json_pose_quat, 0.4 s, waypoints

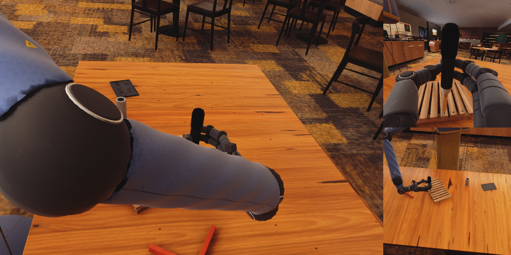R 667 -410 189, -6 100 1, 100 6 0, 21, tips 0 -22 175, 15 22 177, -15 22 177. Base. Camera 274 -962 708, 46 67 -58, 86 -50 10
{"arm": {"position": [0.667, -0.410, 0.189], "rotation": [0.518, -0.480, -0.513, -0.488], "gripper": 0.021, "thumb": [0.000, -0.022, 0.175], "index": [0.015, 0.022, 0.177], "middle": [-0.015, 0.022, 0.177]}, "base": [0.000, 0.000, 0.000]}

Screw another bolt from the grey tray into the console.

{"arm": {"position": [0.667, -0.409, 0.185], "gripper": 0.007, "thumb": [0.000, -0.002, 0.167], "index": [0.015, 0.007, 0.171], "middle": [-0.015, 0.008, 0.173]}}
